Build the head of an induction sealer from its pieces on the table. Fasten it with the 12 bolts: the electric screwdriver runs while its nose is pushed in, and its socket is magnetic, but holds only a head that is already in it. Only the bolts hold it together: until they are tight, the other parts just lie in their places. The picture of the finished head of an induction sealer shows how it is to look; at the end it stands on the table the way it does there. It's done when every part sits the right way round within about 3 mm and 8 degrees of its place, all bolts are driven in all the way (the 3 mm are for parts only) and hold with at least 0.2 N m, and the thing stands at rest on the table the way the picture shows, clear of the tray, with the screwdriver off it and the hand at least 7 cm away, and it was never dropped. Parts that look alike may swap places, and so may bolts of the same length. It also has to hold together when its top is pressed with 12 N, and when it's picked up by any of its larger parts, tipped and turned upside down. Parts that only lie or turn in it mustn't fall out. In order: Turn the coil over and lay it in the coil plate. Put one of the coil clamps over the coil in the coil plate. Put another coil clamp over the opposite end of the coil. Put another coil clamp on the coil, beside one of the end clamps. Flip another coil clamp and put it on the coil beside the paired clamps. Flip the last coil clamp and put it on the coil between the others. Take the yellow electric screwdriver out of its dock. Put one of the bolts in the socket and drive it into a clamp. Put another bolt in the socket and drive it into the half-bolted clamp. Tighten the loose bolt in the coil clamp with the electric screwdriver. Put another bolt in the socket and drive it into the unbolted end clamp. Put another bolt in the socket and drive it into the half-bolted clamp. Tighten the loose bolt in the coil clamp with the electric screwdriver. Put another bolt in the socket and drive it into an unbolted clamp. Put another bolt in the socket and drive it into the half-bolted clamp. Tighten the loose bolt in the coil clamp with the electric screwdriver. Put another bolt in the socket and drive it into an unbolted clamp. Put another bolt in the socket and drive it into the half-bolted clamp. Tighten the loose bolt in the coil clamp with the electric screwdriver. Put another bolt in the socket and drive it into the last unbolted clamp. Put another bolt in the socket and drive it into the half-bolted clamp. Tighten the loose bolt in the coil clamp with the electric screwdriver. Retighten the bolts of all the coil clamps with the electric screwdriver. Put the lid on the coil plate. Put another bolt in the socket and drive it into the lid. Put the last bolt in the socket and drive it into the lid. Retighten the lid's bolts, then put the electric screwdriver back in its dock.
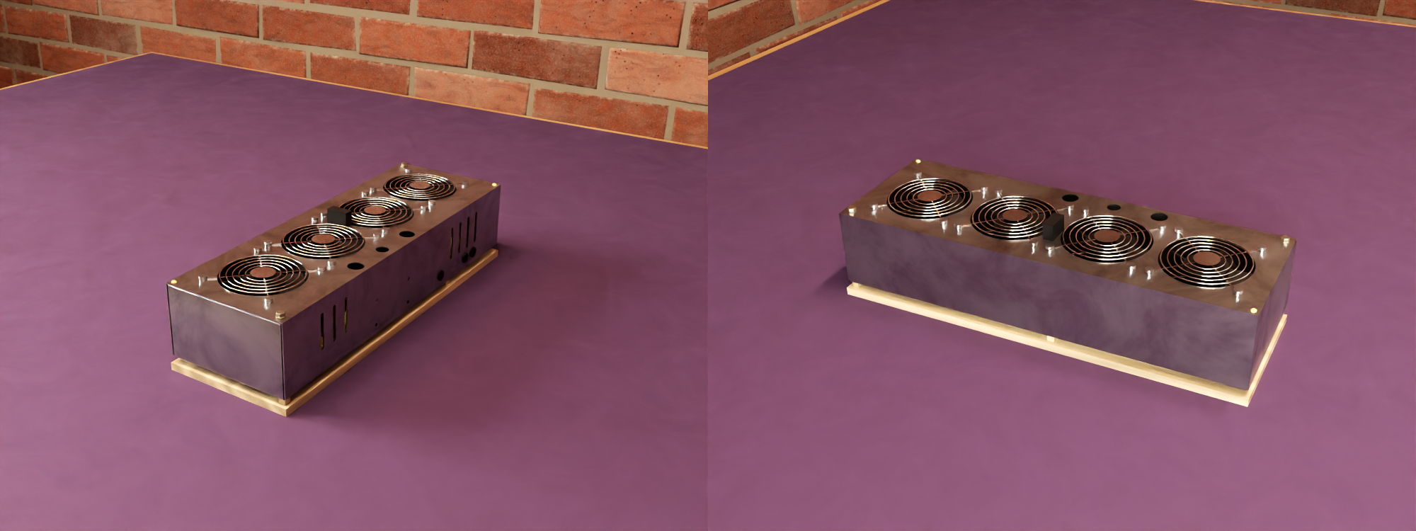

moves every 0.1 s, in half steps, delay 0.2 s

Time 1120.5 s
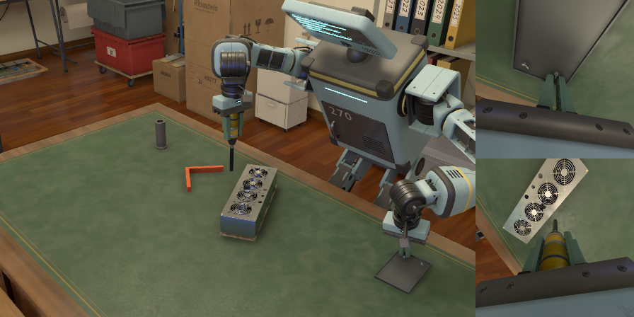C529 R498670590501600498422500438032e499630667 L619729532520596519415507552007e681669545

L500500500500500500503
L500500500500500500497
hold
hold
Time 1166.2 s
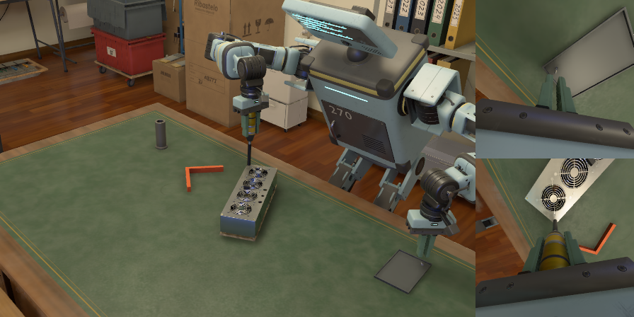C529 R512684625502600498422500438032e484636698 L628724525500600500400500500008e698661553

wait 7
R500502500500496498500
R500500500500492498500
R500498500
R502496500
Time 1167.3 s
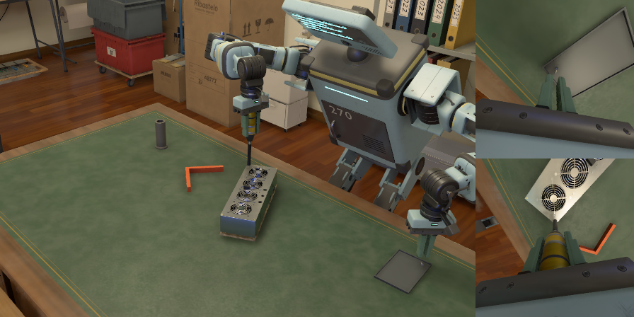C529 R512684625502600498423500436032e484636698 L628724525500600500400500500008e698661553

R502492500
R500486500
R500488500500500500500
hold
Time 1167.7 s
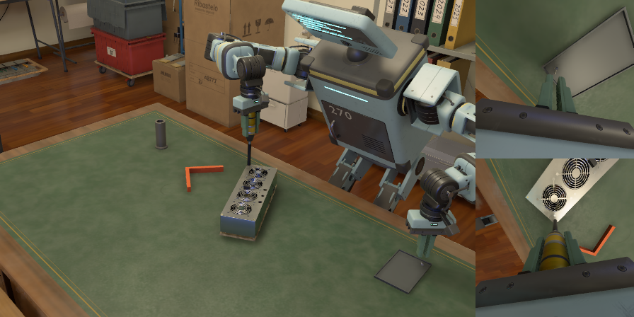C529 R512683625502600498424500435032e484636698 L627724525500600500400500500008e698661553

hold
R500498500
hold
hold
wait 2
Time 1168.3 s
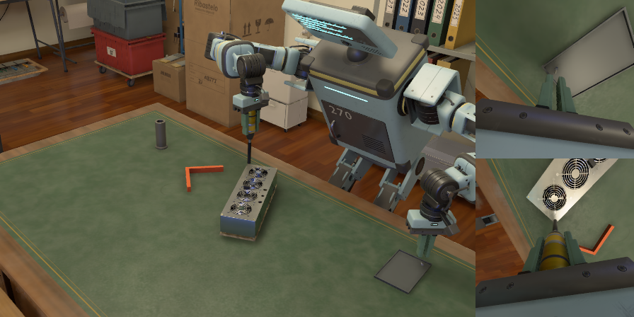C529 R512682625502600498424500435032e484636698 L627724525500600500400500500008e698661553

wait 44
R500494500 L498498502
R500480500500504500500e504484500 L492492505
R498466502500506500500 L481484511
R491456513500506500500 L466472521
R480452527 L458464527
R476458530 L462470523
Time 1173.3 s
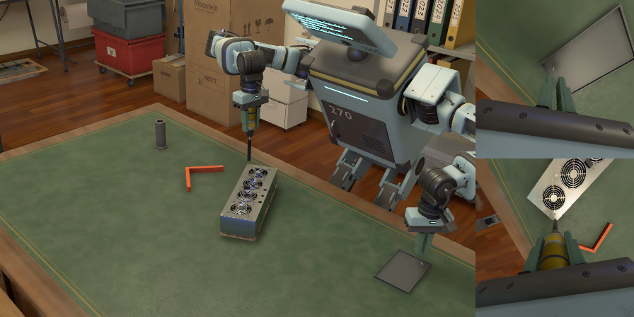C529 R512678625502600498422501437032e485632700 L625721526500600500400500500008e696662552

R476470526 L475482514
R487484515 L487492507
hold
hold
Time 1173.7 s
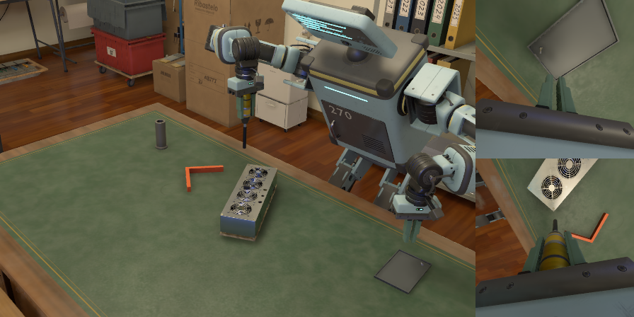C529 R507670631502600498422500438032e485631705 L618716531500600500400500500008e692664550

hold
hold
B500501500
B500504500
B500509500
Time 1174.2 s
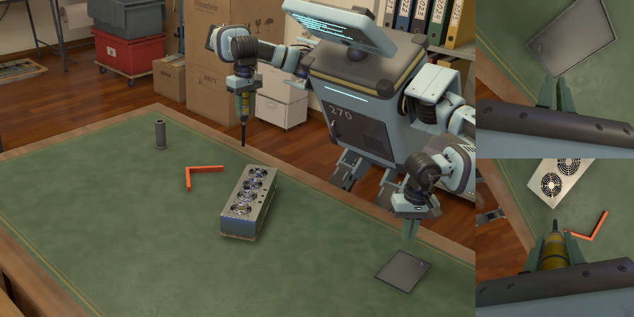C529 R507670631502600498422500438032e485631705 L618716531500600500400500500008e692664549

B500515500
B499520500
B499525501
B499528501
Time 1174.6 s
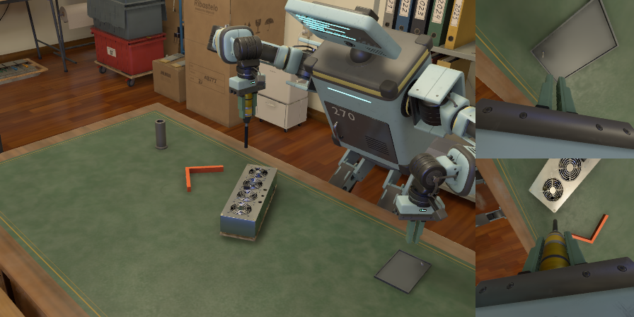C529 R511670627503600498422501438032e489631701 L622716527500600500400500500008e696664545

B499531501
B499534500
B500536500
B500536500
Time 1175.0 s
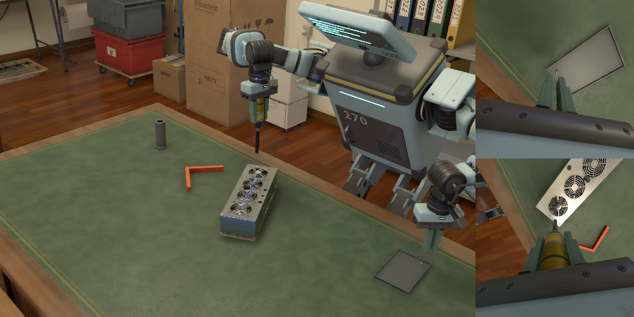C529 R521670618502600498422501438032e499631691 L632716517500600500400500500008e706664536

B499536501
B499536501
B499534501
B499532500
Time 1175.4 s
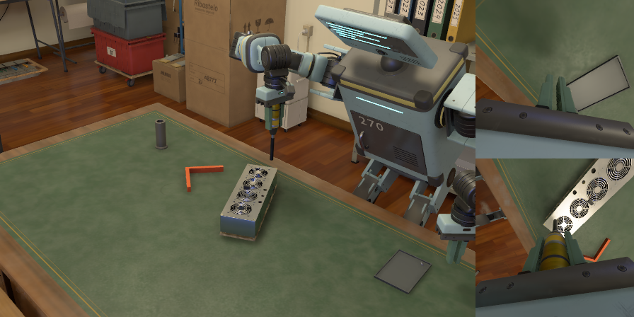C529 R532670606502600498422500438032e510631680 L643716506500600500400500500008e718664525

B499529500
B499526500
B500521501
B500517501
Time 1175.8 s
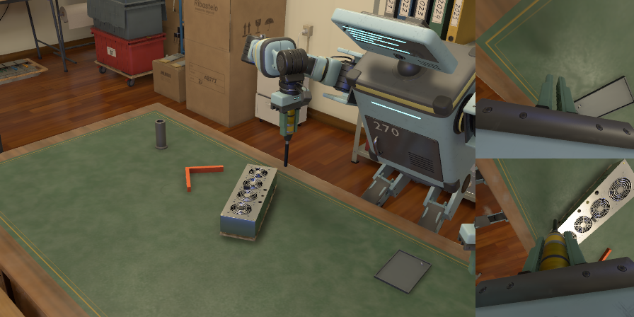C529 R541670598502600498422500438032e517631673 L652716498500600500400500500008e725664518

B500512500
B500506500
hold
hold
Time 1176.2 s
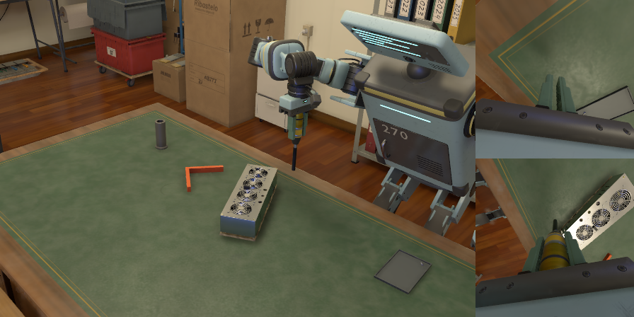C529 R546670593502600498422500437032e523631667 L657716493500600500400500499008e731664512

hold
hold
hold
hold
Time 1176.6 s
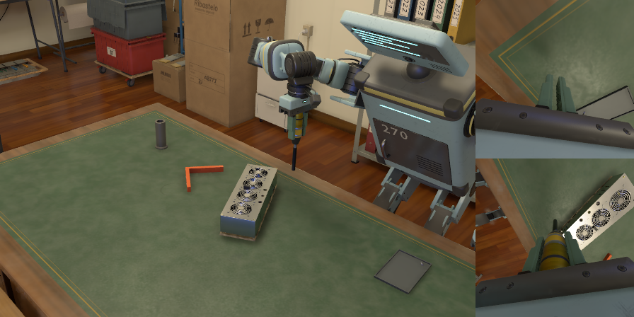C529 R545670593502600498422500437032e523631667 L657716493500600500400500499008e731664513

R500498500
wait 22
L500500502
L493502508
L485504515
L470506530
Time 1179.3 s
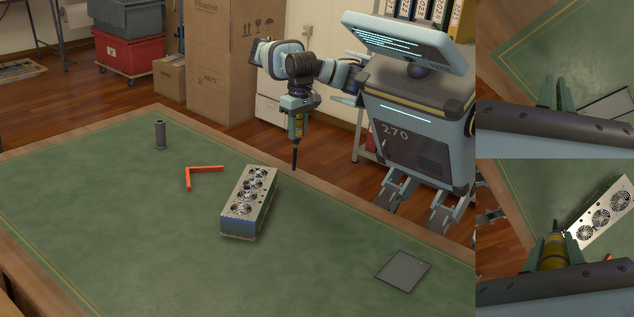C529 R545670593502600498422500437032e523631667 L656716494500600500400500499008e731664512

L454510545
L441516560
L434522569
L430520573
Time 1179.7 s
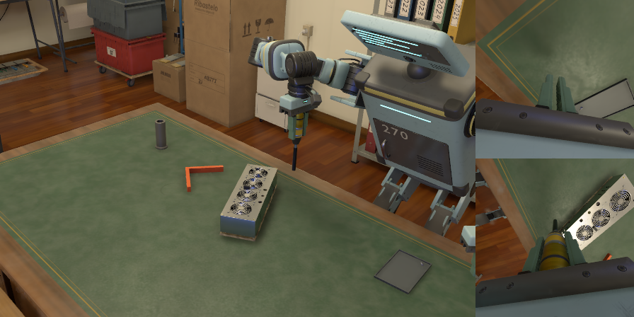C529 R545670593502600498422500437032e523631667 L650717500500600500400500499008e726667510

L432516571
L441514564e433528487
L452514554
L465510537
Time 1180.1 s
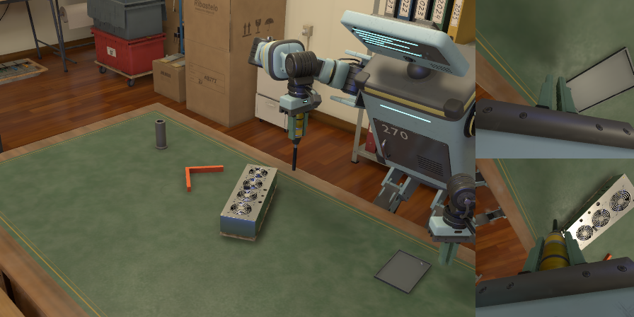C529 R545670593502600498422500437032e523631667 L634722517500600500400500499008e708676506

L478506522
L491502509
hold
hold
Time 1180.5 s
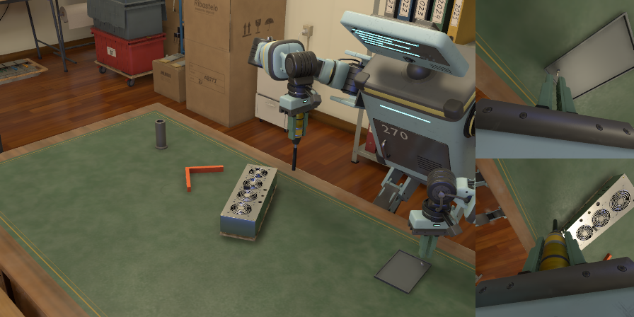C529 R545670593502600498422500437032e523631667 L628724524500600500400500499008e702679506

hold
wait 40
L500502500502500500503
L498510498508500495500
L496518494513498489500
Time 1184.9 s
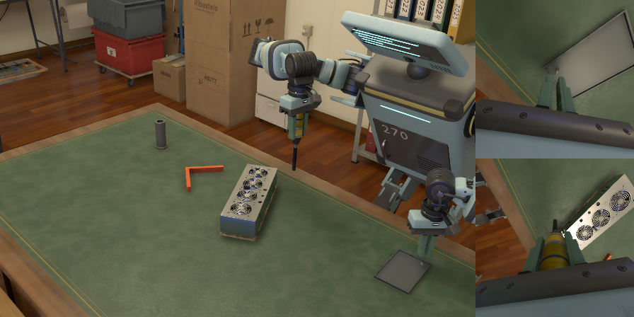C529 R545670593502600498422500437032e523631667 L628724524500600500400500499008e702679506

L496522494513498487500
L498522496511500489500
L500518498
L500512500
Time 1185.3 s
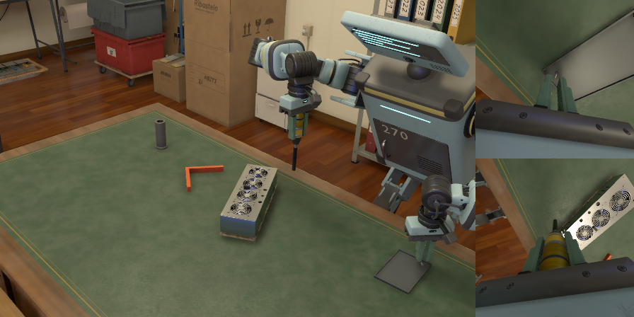C529 R545670593502600498422500437032e523631667 L627727523507599508400507499011e699681506

L500506500
hold
L500502500500500500496
hold
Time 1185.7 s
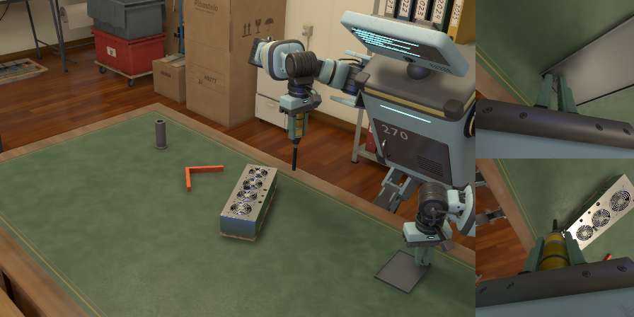C529 R545670593502600498422500437032e523631667 L627730523509599510400509499011e698682506

hold
L500500500
L498496498
L494494494
L491496491
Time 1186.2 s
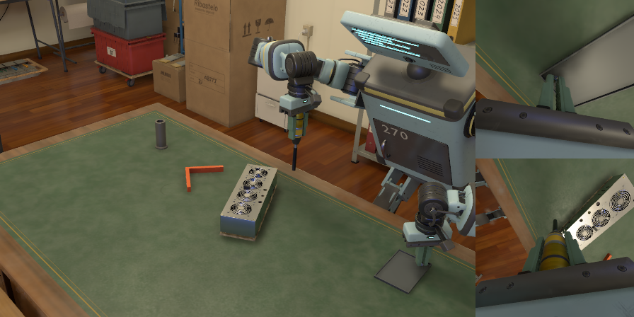C529 R545670593502600498422500437032e523631667 L627730523509599510400509499007e698682506

L489500489
L489502489
L493502491
L496504496500500500505
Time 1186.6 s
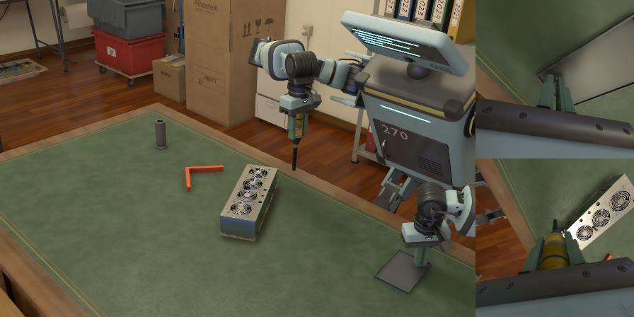C529 R545670593502600498422500437032e523631667 L625729521509599510400509499007e696682506

hold
hold
L500502504496500504500
L499502508491500509500
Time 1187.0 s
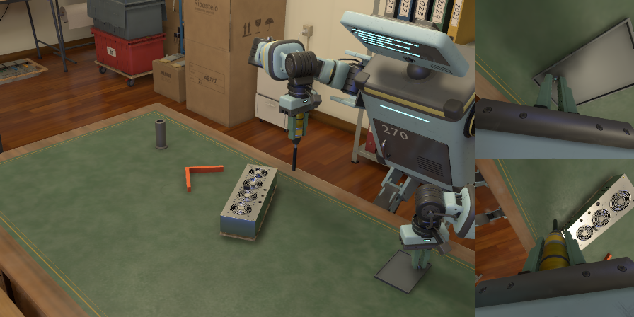C529 R545670593502600498422500437032e523631667 L624730520509599510400509499012e695682506

L499504510487500513500
L501504510487500513500
L501502508491500507500
hold
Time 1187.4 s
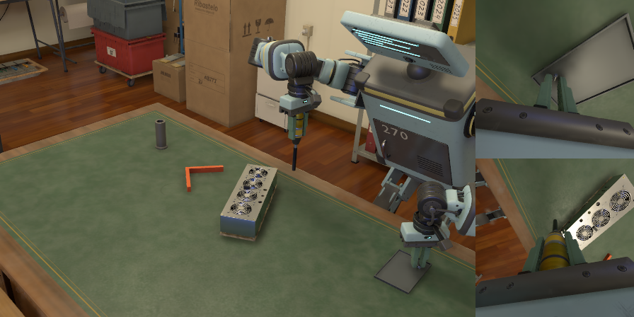C529 R545670593502600498422500437032e523631667 L624730522502600503400502499012e699682506

hold
L500500500500500502496
hold
hold
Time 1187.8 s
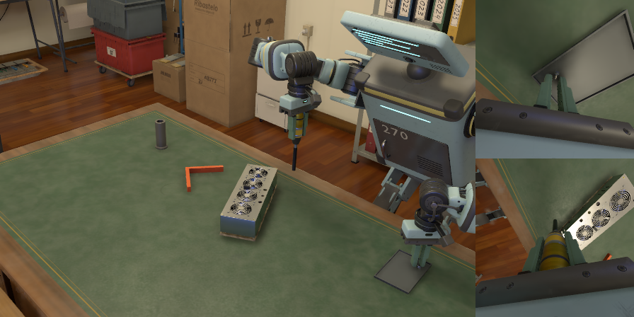C529 R545670593502600498422500437032e523631667 L624730522500600500400500499012e700682507

L500500500
hold
L500500498
L500500494
L501500490
L501500492
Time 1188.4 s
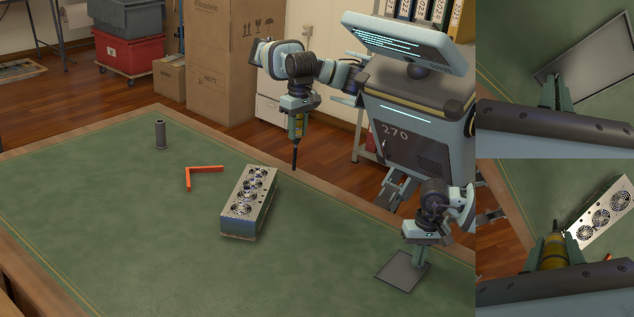C529 R545670593502600498422500437032e523631667 L624730522499600500400499499005e700682507

L500502494
hold
L500504498
L500504500500500500495
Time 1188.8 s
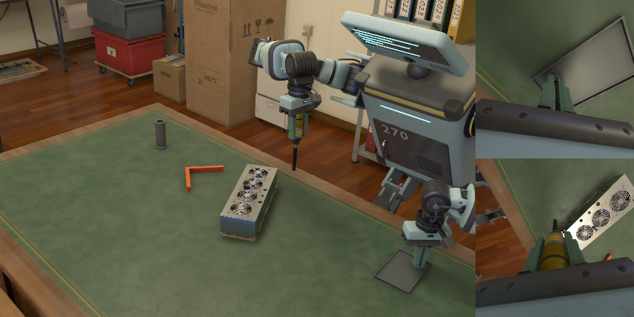C529 R545670593502600498422500437032e523631667 L624730521499600500400499499005e700682507

hold
hold
hold
hold
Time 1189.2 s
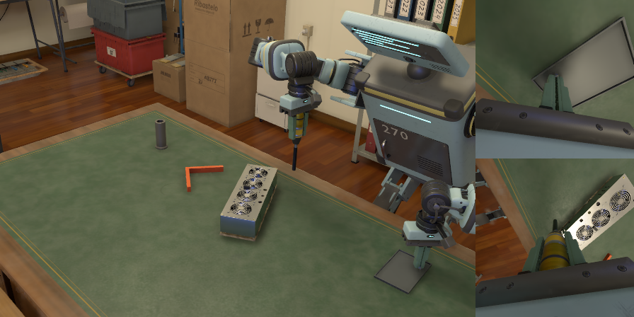C529 R545670593502600498422500437032e523631667 L625730521499600500400499498002e700682507

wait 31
R500498496 L500498500
R501496488 L500484500
R502494476 L494470502500502502500
R503494456 L480468504499510510500
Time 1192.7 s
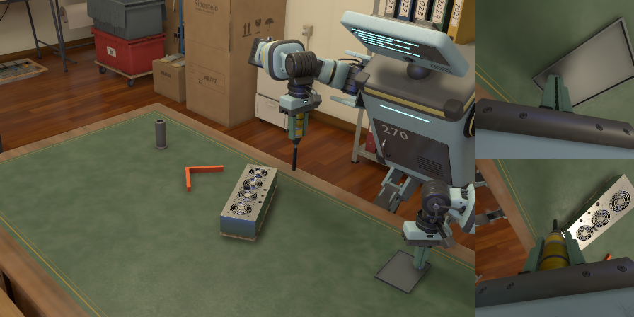C529 R545670592502600498422501437032e523631666 L624729521499600500400499499002e700682506

R503492436 L461474511497522518500
R505490416 L437480515494534530500
R507488404 L416482522489544539500e486502501
R508488400 L406480527482550547500
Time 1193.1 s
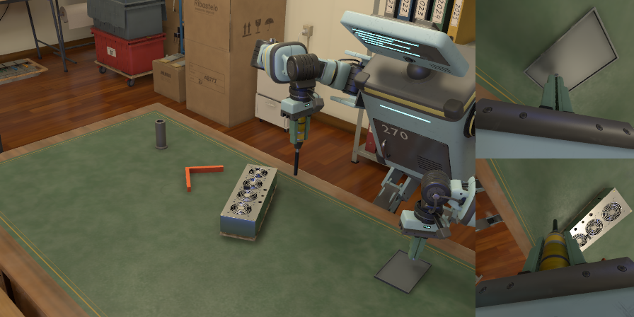C529 R546668581503600498422501437032e525630658 L618723522489599499401490510002e699681506

R508486400 L403476529478550550500
R507486404 L403476531474550550500
R507486410 L401474528468550550500
R504488424 L400470526462546549500
